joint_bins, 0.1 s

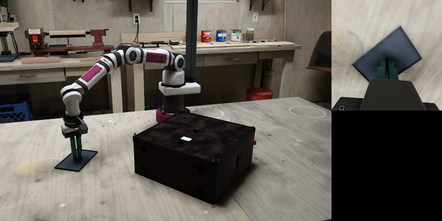R joints 55 71 47 -25 76 88, 306 -457 16, -7 -2 -100, -31 95 0, 6. Camera 1333 -389 553, -91 24 -34, 26 97 0

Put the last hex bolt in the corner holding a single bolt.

128 127 129 128 128 128 0
